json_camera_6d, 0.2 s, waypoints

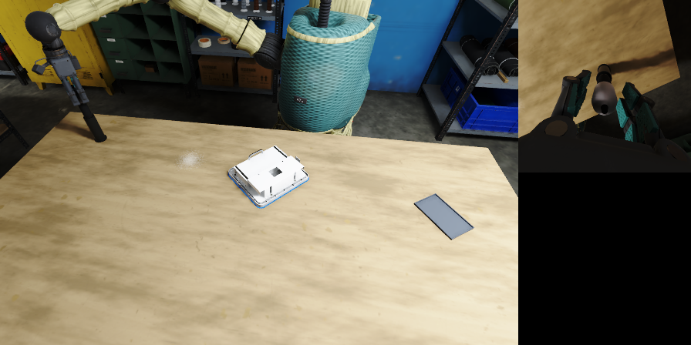R -656 -277 1012, -2 70 71, -60 -58 55, 56. Base. Camera 750, -1 -68 -73
{"arm": {"position": [-0.656, -0.277, 1.012], "rotation": [-0.801, 0.414, -0.432, -0.598, -0.582, 0.552], "gripper": 0.056}, "base": [0.000, 0.000, 0.000]}

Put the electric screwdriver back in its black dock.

{"arm": {"position": [-0.655, -0.295, 0.994], "rotation": [-0.801, 0.410, -0.437, -0.598, -0.591, 0.541], "gripper": 0.056}, "base": [0.000, 0.000, 0.000]}
